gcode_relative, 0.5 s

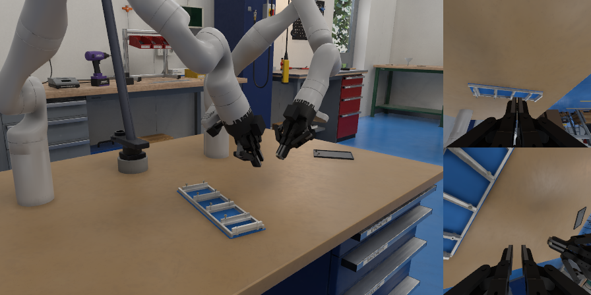R 484 87 140, 0 53 -85, -34 79 50, 14. L 470 216 129, 0 -61 -79, 100 0 0, 2. Camera 1093 -584 408, -71 65 -26, 67 74 1

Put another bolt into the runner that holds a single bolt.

T1 G91 G1 X-6.9 Y22.5 Z9.8 A1.3 B-18.4 C24.8 S14.1
T2 G91 G1 X0.0 Y0.0 Z0.0 A0.0 B0.0 C0.0 S0.0
